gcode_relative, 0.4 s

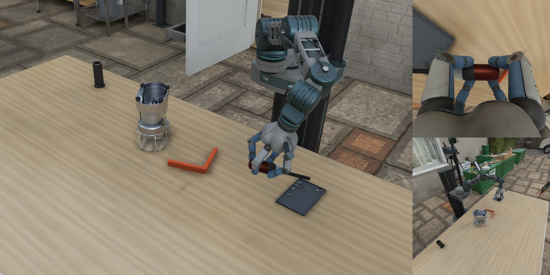R 643 251 103, 10 -32 -94, -8 -95 31, 50, tips 0 -34 156, 33 0 156, 0 34 156, -34 0 156. Base. Camera 1612 739 888, -68 -49 -54, -60 80 3

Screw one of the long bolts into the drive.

G91 G1 X-2.8 Y13.3 Z-25.1 A0.0 B0.0 C0.0 S34.9
